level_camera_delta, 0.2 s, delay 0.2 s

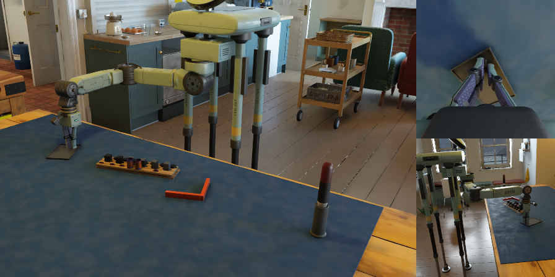R -564 687 1614, 0 100 0, 82 0 -57, 6. Base. Camera 707, 1 37 93, 100 -2 0

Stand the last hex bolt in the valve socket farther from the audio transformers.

R500481499500500500499 B500500500
